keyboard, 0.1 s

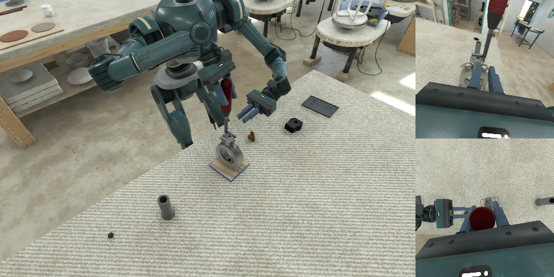R 41 500 642, 37 87 -33, -67 0 -75, 35. L 98 641 704, -76 21 -61, -63 0 78, 16. Base. Camera 836, -4 73 69, 100 5 0

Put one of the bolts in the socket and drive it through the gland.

R> f1 x34
